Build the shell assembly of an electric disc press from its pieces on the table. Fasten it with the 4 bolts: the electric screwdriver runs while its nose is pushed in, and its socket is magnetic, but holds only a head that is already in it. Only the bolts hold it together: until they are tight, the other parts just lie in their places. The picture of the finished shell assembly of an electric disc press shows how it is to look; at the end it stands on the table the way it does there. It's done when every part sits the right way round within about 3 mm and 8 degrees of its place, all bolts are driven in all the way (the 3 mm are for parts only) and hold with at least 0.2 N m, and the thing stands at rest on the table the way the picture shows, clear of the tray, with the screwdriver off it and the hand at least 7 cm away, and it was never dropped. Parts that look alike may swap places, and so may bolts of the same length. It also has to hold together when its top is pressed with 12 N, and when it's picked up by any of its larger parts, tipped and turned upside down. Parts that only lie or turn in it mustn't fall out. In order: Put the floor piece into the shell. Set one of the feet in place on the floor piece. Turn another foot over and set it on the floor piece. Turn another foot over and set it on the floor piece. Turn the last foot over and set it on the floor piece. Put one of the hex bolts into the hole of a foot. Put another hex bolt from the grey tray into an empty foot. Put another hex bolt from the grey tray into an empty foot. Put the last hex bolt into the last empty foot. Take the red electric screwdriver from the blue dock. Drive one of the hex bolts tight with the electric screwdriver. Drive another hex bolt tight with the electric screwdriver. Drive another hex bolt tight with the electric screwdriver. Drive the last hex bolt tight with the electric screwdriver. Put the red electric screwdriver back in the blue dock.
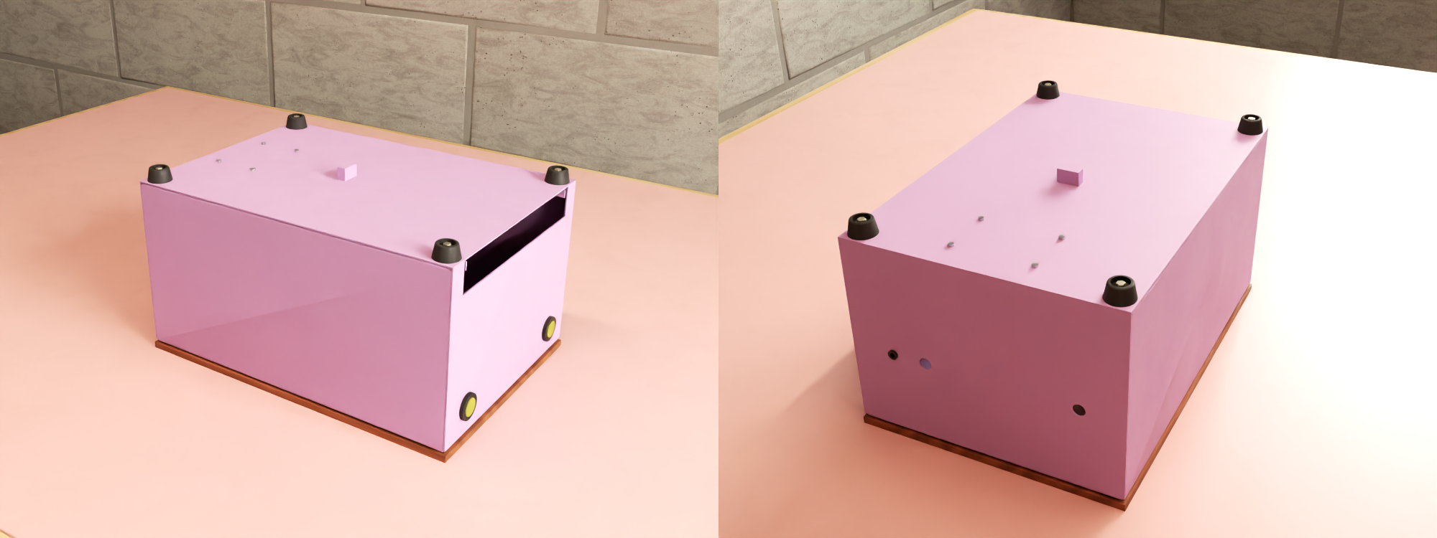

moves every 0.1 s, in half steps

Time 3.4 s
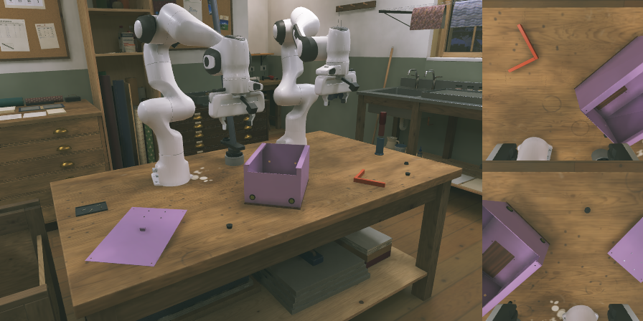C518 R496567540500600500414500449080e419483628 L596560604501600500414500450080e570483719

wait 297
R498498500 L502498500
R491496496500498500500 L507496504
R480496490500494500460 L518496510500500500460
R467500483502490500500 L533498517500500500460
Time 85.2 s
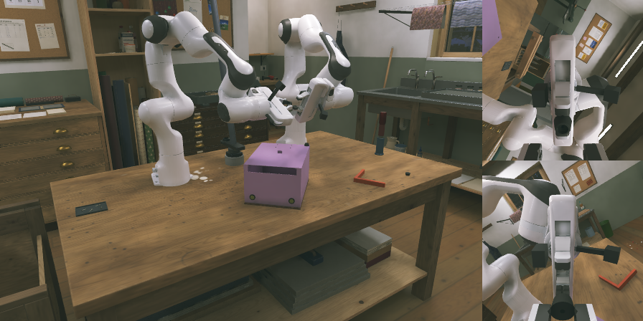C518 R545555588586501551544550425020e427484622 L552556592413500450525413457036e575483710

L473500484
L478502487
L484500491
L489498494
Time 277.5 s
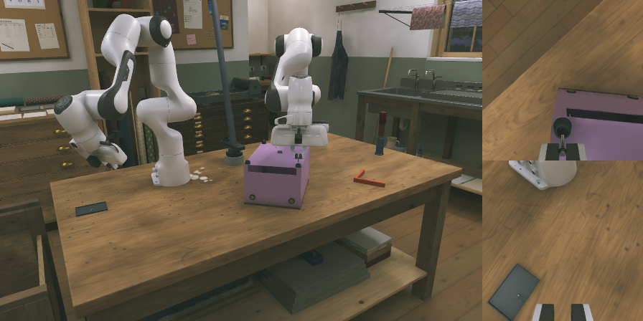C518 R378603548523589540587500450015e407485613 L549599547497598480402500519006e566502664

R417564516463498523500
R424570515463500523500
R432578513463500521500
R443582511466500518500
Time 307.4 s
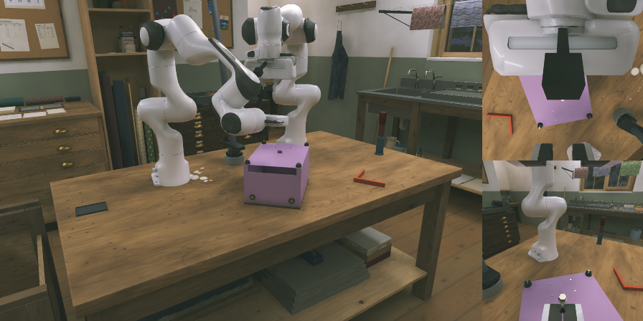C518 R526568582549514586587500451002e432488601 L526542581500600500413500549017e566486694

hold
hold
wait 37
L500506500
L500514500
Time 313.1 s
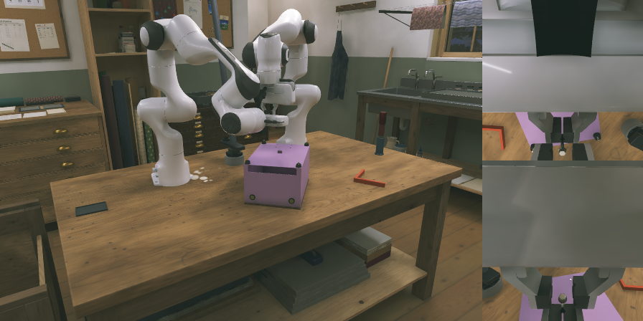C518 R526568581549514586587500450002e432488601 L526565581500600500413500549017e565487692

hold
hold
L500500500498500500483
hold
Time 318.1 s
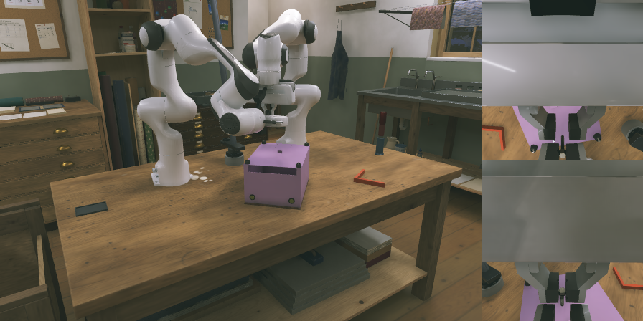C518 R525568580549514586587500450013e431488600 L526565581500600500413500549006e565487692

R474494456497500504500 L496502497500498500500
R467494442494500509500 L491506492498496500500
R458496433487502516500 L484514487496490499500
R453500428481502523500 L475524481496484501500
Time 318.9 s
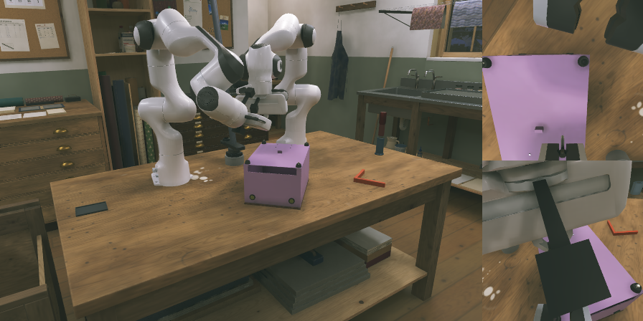C518 R506567551544548576583512445013e427488600 L516575572501600493404502527006e561492682

R439504415467508534500 L451560458489470504500
R438504412467510532500 L455564460489472504500e468532457
R438504412467510532500 L464566466491476502500
R437504414465512532500 L471564474493482503500
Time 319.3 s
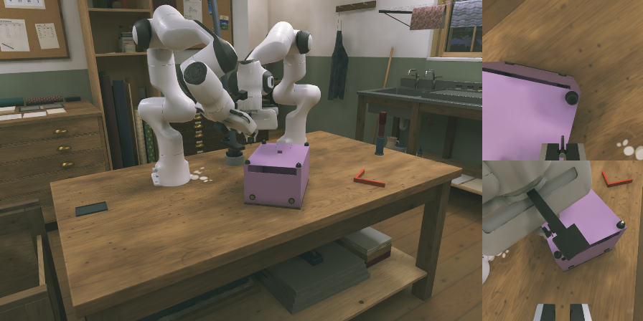C518 R494568534536570561576517437013e426487601 L507587565500599488400501508006e555499672

R441504417463512531500 L481556482493488503500
R441502415464512529500 L488546489496492501500
R443502417464514529500 L495530495
R445502420462516529500 L500518498
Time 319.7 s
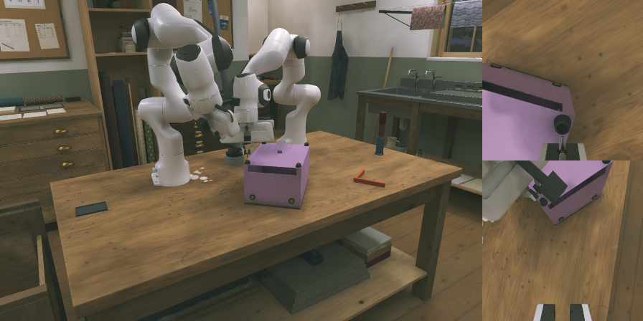C518 R481568516522590538566515426013e425487602 L503598561501599485400501499006e552503667

R450500425460516529500 L500508498
R452500431462514527500
R460502443467512522500
R468502455475510515500
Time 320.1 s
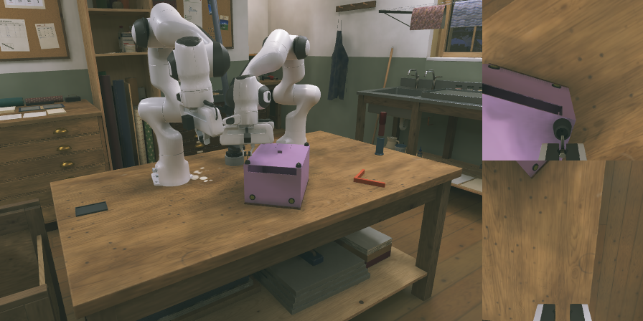C518 R469568499505599509553505415013e425486603 L503600561501599485400500499006e552504667

R480502467482506511500
R488502479489502506500
R496502491495500503500
hold
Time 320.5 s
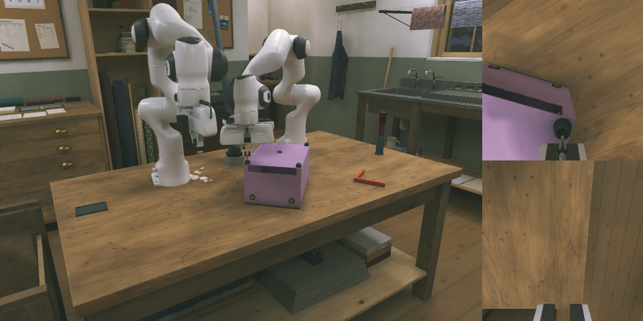C518 R466569494500600500551500414013e425487603 L503600561501599485400500499006e552504667

R500500500
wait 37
L500500500502500500500
L500504498516500501500
L501510496531500500500
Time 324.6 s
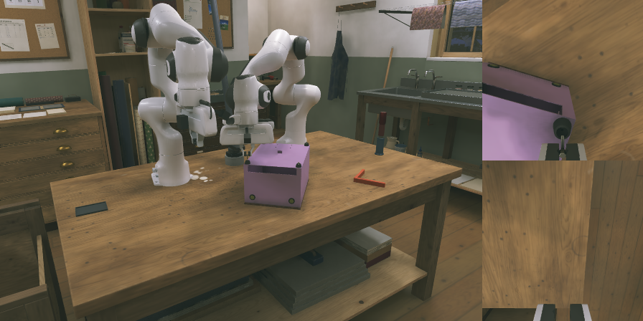C518 R466568494500600500551500414013e425487603 L503600561500599489400500499006e552505666

L500512498524500501500
L500508502510500500500
L500504500
L500506500
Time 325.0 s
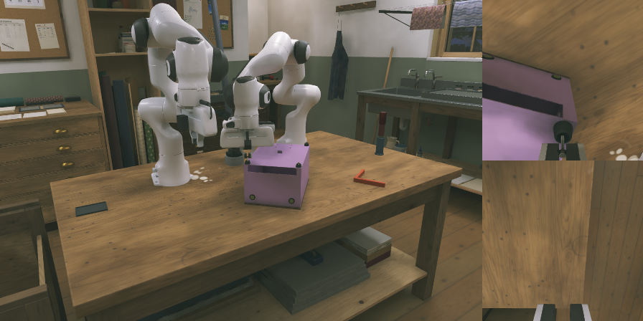C518 R466569494500600500551500414013e425487603 L503601561500600500400500499006e552508662

hold
L500504500
hold
L500502500
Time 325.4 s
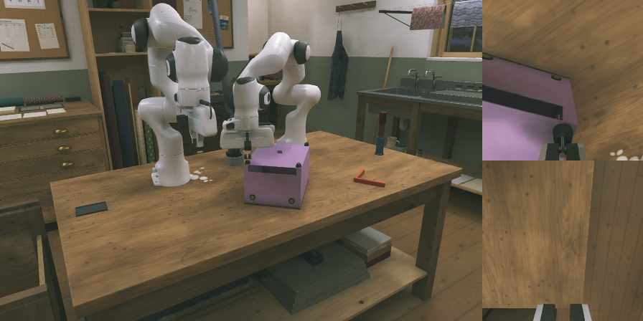C518 R466569494500600500551500414013e425487603 L503602561501600500400501499006e552509661

hold
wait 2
L500502500
L498504500
L498506500
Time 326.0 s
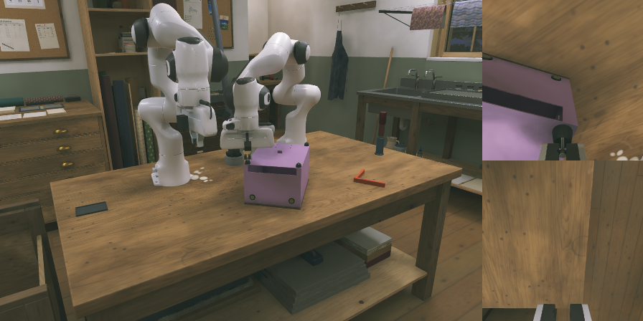C518 R466569494500600500551500414013e425487603 L503603561501600500400501499006e552509661

L498504500
L500504500
hold
L502504500
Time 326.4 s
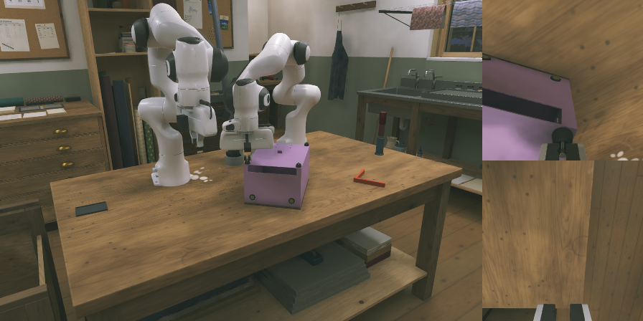C518 R466569494500600500551500414013e425487603 L503604561501600500400501499006e551509661

hold
L500502500
hold
hold
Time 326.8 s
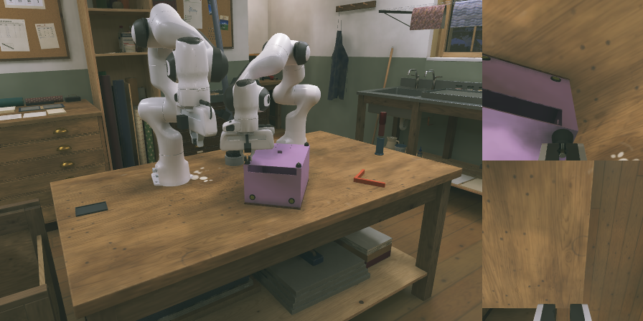C518 R466569494500600500551500414013e425487603 L503604560501600500400501499006e551509661

L500500500
hold
L500500500500500500514
L500500500500500500511
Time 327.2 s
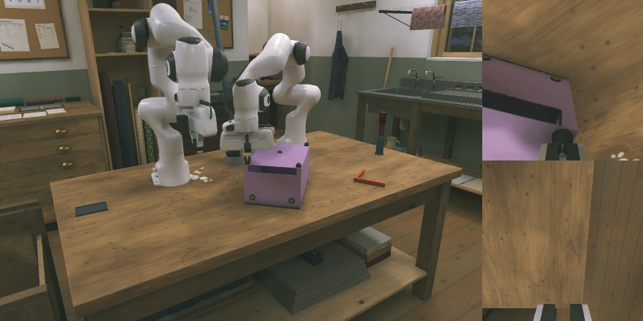C518 R466569494500600500551500414013e425487603 L503604560501600500400501499013e551509661

hold
hold
L500498500
L500494500
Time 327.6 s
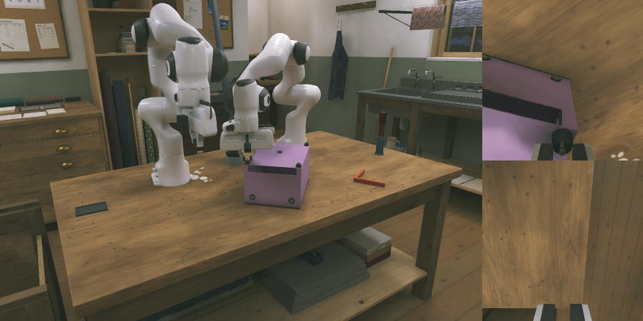C518 R466569494500600500551500414013e425487603 L503604561501600500400501499017e551509661

L500486500
L500474500
L500468500
L500472500
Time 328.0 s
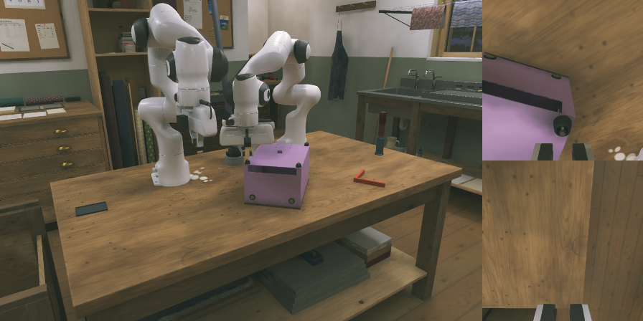C518 R466569494500600500551500414013e425487603 L503599560501600500400501499017e552508662

L502482500
hold
hold
hold
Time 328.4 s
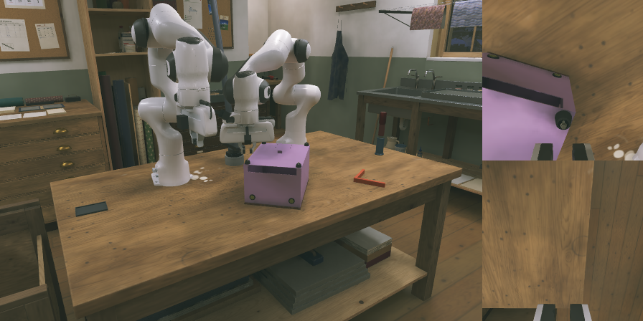C518 R466569494500600500551500414013e425487603 L503597561501600500400501499017e552507663

hold
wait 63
L502494498
L507484497
L520470494
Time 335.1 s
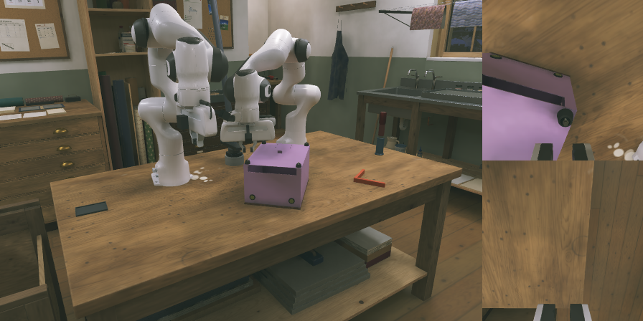C518 R466569494500600500551500414013e425487603 L504595560501600500400501499017e553507663

L533460490500498500540
L551452488500496500540
L566444485500494500540
L580444485500492500532
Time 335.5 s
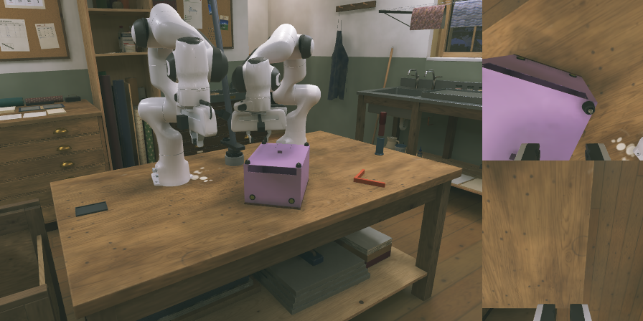C518 R466569494500600500551500414013e425487603 L516584557501600500400501496047e557503666

L588446489502492500500
L593452494502490500500
L598458499500488500500
L601462504500488500500
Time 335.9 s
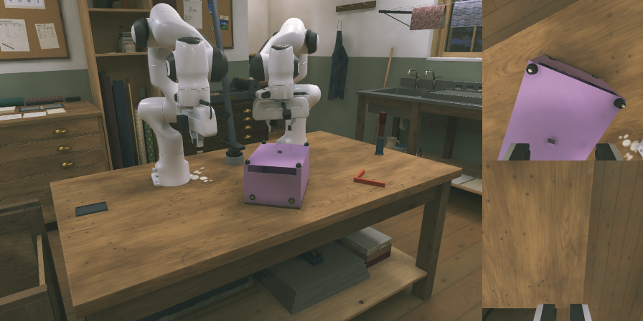C518 R466569494500600500551500414013e425487603 L537574557500600500401500488058e563498670

L600466508500488500500
L600468512500490500500
L600470518500490500500
L601472524500490498500
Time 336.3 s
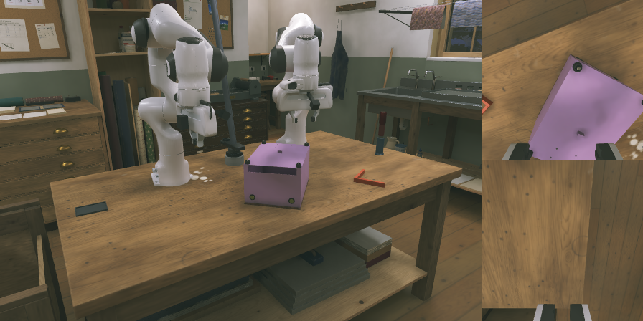C518 R466569494500600500551500414013e425487603 L558567560500600500402500481058e569494677

L602476528502490498500
L602478532502490500500
L599480538500490500500
L596482541500490500500
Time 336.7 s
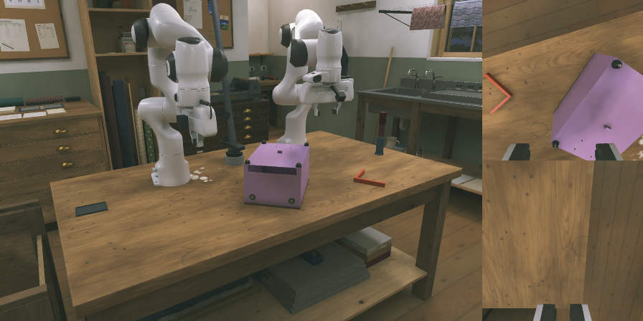C518 R466569494500600500551500414013e425487603 L580563567500600500404500474058e574490684

L597484546500492500500
L596486552500492498500
L591488557500492498500
L588492560502490500500
